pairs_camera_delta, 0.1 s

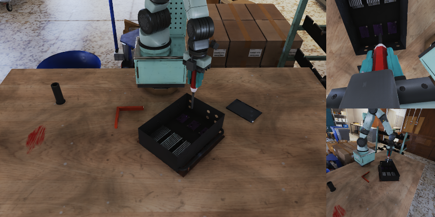R 124 -105 1041, 0 74 67, -76 -44 48, 27. Camera 897, 0 -74 -67

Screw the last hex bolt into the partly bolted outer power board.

position x=+27 y=-20 z=-3 rotation rx=+0.0 ry=-3.0 rz=-2.7 grip=-27
